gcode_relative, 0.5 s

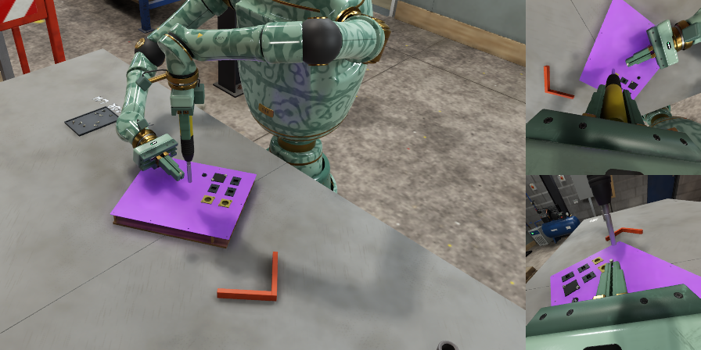R 494 21 88, 0 98 -22, 100 0 1, 2. L 502 78 260, -1 1 -100, -68 -73 0, 30. Base. Camera 1139 922 972, -57 -53 -63, -71 71 4

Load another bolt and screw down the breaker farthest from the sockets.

T1 G91 G1 X0.3 Y32.5 Z-6.8 A0.7 B0.5 C0.0 S0.0
T2 G91 G1 X0.0 Y0.0 Z0.0 A0.0 B0.0 C0.0 S20.0
